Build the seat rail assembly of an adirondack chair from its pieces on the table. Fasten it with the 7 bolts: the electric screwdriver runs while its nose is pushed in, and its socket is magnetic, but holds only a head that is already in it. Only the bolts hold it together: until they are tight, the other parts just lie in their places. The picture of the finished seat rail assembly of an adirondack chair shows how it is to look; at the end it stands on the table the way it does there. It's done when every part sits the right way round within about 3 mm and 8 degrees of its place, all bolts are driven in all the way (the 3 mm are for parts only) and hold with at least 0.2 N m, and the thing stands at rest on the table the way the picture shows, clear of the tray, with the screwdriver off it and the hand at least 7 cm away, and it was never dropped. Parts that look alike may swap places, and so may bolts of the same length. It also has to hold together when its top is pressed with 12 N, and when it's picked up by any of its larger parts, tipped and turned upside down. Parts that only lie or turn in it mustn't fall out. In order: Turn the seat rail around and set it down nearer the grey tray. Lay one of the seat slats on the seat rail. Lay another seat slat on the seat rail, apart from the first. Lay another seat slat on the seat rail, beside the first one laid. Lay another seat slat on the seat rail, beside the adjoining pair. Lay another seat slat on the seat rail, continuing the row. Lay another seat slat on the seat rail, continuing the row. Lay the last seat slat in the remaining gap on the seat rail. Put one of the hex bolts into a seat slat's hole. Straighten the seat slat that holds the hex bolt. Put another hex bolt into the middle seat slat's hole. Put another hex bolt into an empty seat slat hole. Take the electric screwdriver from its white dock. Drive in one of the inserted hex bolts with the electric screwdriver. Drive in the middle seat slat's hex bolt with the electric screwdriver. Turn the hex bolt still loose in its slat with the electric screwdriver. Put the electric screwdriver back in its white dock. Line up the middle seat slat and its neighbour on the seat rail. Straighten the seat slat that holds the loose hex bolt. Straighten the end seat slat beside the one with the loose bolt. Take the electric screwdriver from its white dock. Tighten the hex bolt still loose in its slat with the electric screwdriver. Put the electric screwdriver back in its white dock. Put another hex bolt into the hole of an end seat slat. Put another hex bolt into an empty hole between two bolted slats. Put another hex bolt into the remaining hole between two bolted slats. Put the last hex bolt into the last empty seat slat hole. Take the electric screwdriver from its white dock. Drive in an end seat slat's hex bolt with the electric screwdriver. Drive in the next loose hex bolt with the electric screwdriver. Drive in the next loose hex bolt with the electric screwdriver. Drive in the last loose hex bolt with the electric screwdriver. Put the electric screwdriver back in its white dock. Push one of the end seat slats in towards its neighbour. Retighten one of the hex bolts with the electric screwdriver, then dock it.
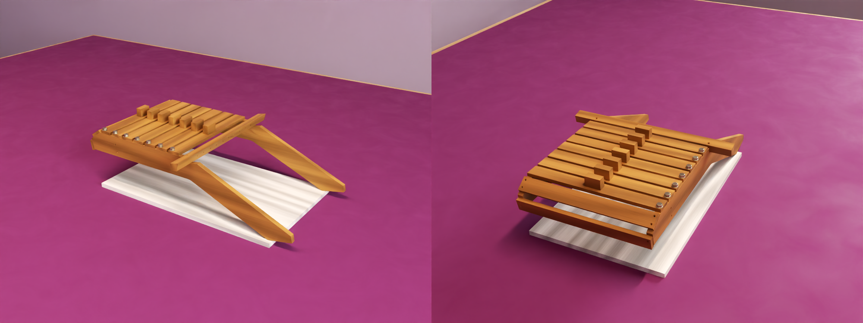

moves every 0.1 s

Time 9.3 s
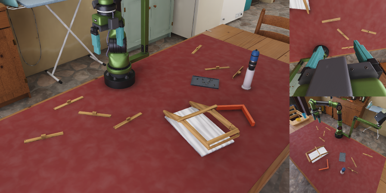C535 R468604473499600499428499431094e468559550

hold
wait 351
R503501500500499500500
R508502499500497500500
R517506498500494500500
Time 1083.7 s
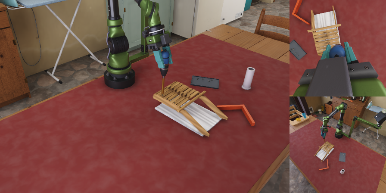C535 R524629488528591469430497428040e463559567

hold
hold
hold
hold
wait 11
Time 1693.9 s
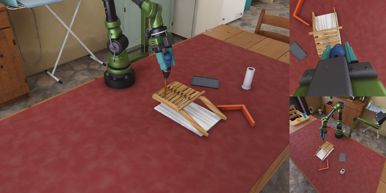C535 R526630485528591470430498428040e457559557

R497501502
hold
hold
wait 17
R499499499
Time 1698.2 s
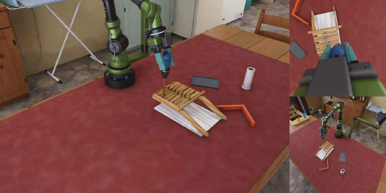C535 R525631486528592471430498428040e457559557

R501502500
hold
R500501501
R500501501
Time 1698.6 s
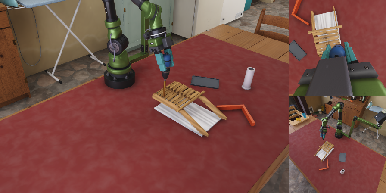C535 R525631486528591471430498428040e457559557

R499502501
hold
R499502500
hold
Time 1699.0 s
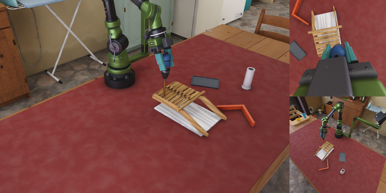C535 R525631486528591471430498428040e457559557

R500502500
hold
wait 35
R501501500
R504501499501500503500
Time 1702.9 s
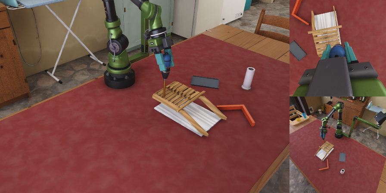C535 R525631486528591471430498428040e457559557

R507500499501500505500
R509501499501500506500
R509501498502500507500
R509500498502500506500
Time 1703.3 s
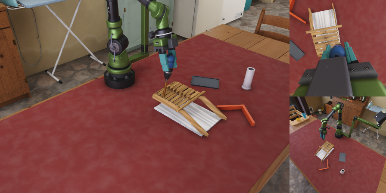C535 R528632485519594473431493428040e465559554

R507499499501500504500
R504500500
R501501499
R499501499
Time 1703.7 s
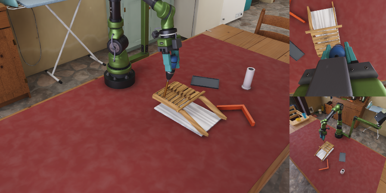C535 R530632485515595474431491428040e468559553

hold
R499502500
R499502500
R497501500499500498500
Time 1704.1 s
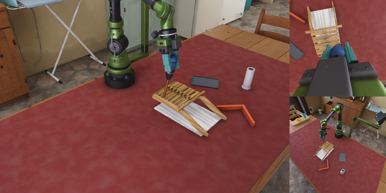C535 R530632485516595474431492428040e468559553

R495500500499500497500
R493500501499500495500
R493500502499500495500
R493500502498500495500
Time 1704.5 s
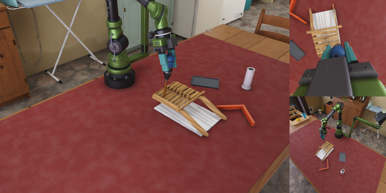C535 R527632485523593472431495428040e463559555

R493500502499500495500
R493500501499500496500
R495500501500500497500
hold
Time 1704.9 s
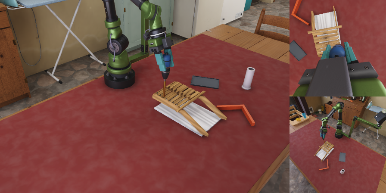C535 R525631486528591471430499428040e457559557

hold
hold
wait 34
R501500500500500501500
R504500499502500503500
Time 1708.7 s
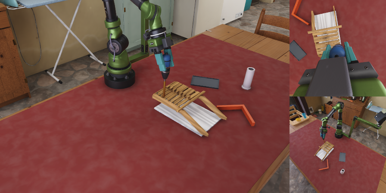C535 R525631486528592471430498428040e457559557

R506501500501500505500
R507501503498500506500
R503501507495500504500
R498500508493500499500
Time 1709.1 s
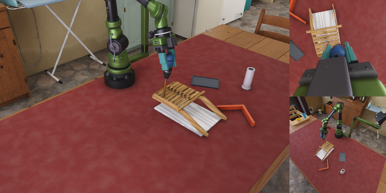C535 R527632487521593469431492428040e460559556

R493500507494500495500
R491500504497500493500
R491500500500500492500e479504503
R491500497503500492500
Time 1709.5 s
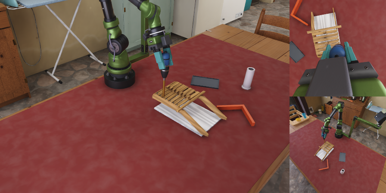C535 R524632489530588464430494429040e451561559

R494500494506499493500
R497501491508499496500
R501501490508500499500
R504502490508500502500
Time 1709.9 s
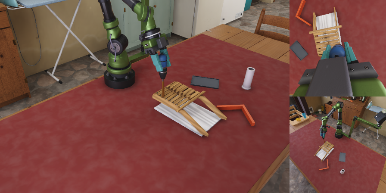C535 R522632485534590472430505428040e452560556

R507501493506500505500
R510501497504500507500
R508501502500500505500
R502501509494500501500
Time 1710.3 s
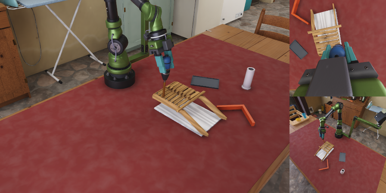C535 R525632483527594477430502429040e461559553

R498500510493500498500
hold
hold
R501501500500500500500
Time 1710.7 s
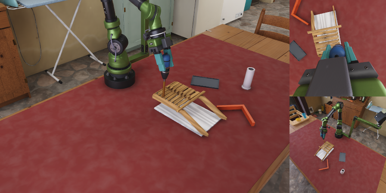C535 R525632486528591471430499429040e455560555

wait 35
R500500500
R500499500
hold
hold
hold
hold
hold
hold
hold
hold
hold
hold
hold
hold
hold
hold
hold
hold
hold
hold
hold
hold
R501498500
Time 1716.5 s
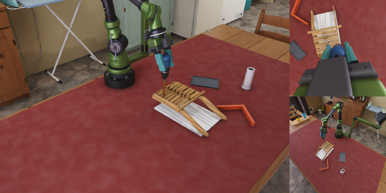C535 R525632486528591471430498429040e455560555

R502498501
R501498501
hold
hold
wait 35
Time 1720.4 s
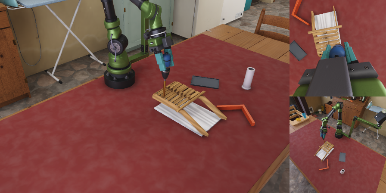C535 R525631486528591471430499429040e455560555

R500501500
R499503500
hold
hold
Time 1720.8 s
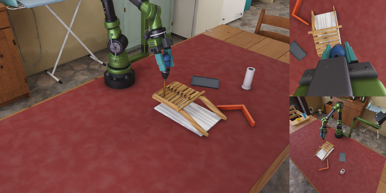C535 R525632486528591471430499429040e455560555

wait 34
R500502501500500501500
R503502501500500503500
R504502502498500505500
R504502506495500505500
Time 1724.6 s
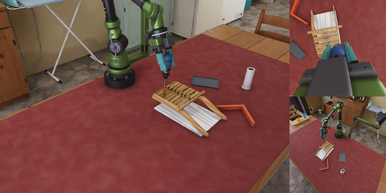C535 R526632486525592470430496429040e457559555

R501501509494500502500
R495500507495499497500
R491500503498499493500
R490499498501500491500
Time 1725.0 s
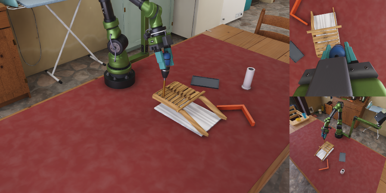C535 R525632489527589464431492428040e451561558

R491500495504500492500
R494501492507500495500
R498501490508500498500
R503502490508500501500
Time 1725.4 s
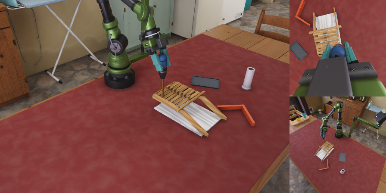C535 R522632486535589470430503428040e450561556

R507501492507500503500
R510501495505500506500
R512501498503499507500
R511501502500499507500
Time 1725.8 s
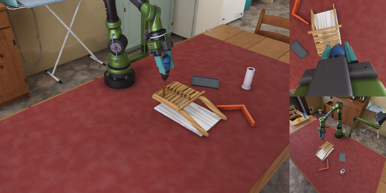C535 R525632483528593478430504429040e461559553

R507501506496500505500
R498501509494500499500
R492500508495500494500e468504503
R494500505498500495500
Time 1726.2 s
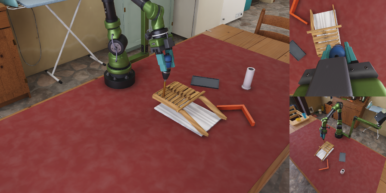C535 R526632485525593472430497428040e455560554

R499501502
hold
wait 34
R500501500
R500500500
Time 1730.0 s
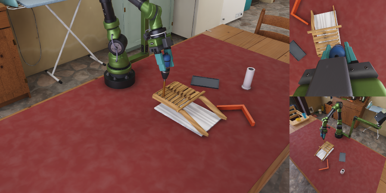C535 R525632486528591470430498428040e454560554

R500499500
hold
R501500501
hold
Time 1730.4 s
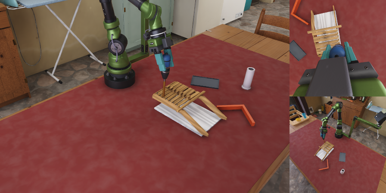C535 R525632486527592471430498428040e454560554

hold
hold
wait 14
R500499501
R501499501
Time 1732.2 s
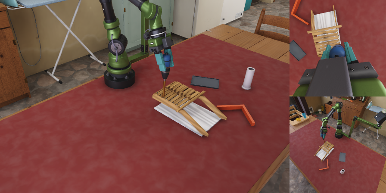C535 R525632486527592471430498428040e454560554

hold
hold
hold
R500499500
hold
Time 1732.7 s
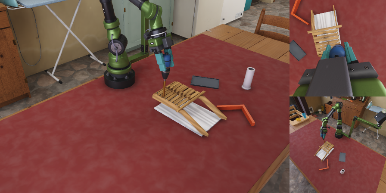C535 R525632486527592471430498428040e454560554

hold
R500499500500500499500
hold
hold
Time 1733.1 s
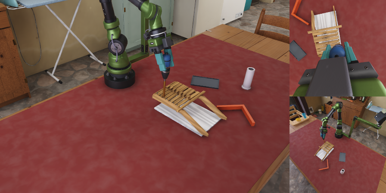C535 R525631486528591471430498428040e454560554

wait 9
R500500500
R500501500
hold
hold
hold
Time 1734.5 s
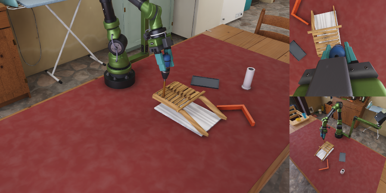C535 R525632486528591471430498428040e454560554

hold
hold
hold
hold
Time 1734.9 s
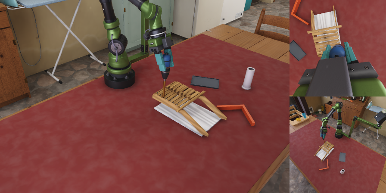C535 R525632486528592471430498428040e454560554

hold
hold
hold
hold
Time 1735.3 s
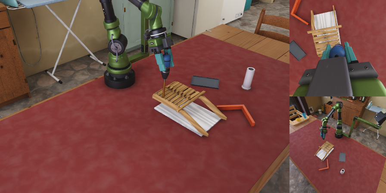C535 R525632486527592471430498428040e454560554

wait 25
R500500500
R500499500
hold
hold
R500498500
hold
hold
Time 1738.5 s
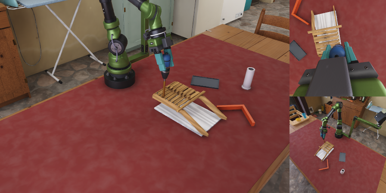C535 R525631486528591471430499428040e453560554

R500499500
hold
hold
hold
hold
hold
hold
hold
hold
hold
hold
hold
hold
hold
R500501500
R500502501
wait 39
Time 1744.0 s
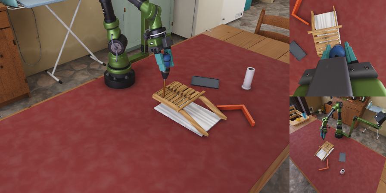C535 R525631486528591470430498428040e453560554

R502502501500500502500
R505502502499500504500
R504502506497500504500
R501501509494500502500
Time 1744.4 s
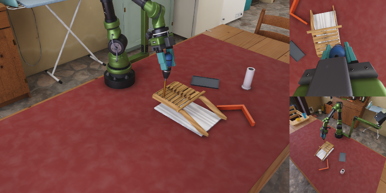C535 R526632487524591467431493428040e455560554

R496500508495500497500
R492500504498500494500
R490499499501500492500
R490500495504500492500
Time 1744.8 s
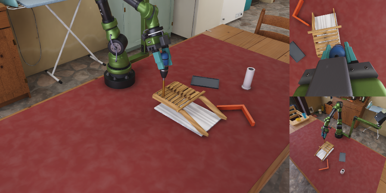C535 R523632488532588465430497429040e447561556

R493501492507500494500
R498501490508500497500
R502501490508499501500
R506501491508499504500
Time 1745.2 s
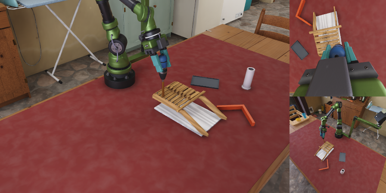C535 R522632484534591475431506428040e449561553

R509501494506500506500
R511501498503500508500
R511500503499500508500
R509500506497500507500
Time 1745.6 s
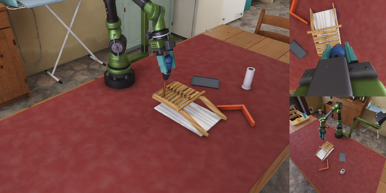C535 R526632483525594477430501428040e460559551

R500499507496500501500
R492498508495500494500
R492499506497500494500
hold
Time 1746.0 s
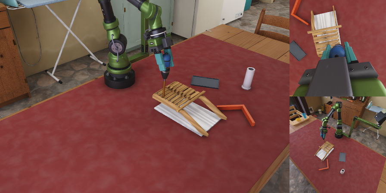C535 R525632486528591470430498429040e452560552

hold
hold
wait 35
R500498500
hold
